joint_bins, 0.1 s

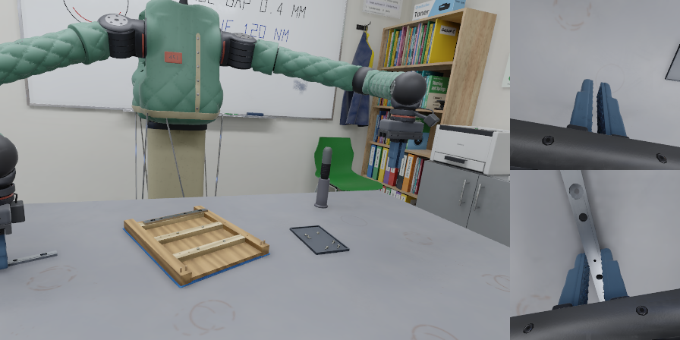R joints 52 55 -71 91 -111 78 106, 771 -420 14, 0 0 -100, -95 -32 1, 15. L joints 67 67 -73 97 80 -86 -155, 759 522 202, -1 0 -100, -7 -100 0, 7. Torso joints 754. Camera 1452 -152 362, -91 33 -23, 33 94 7

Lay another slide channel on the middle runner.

130 129 129 132 129 132 130 1 128 128 128 128 128 128 128 20 128
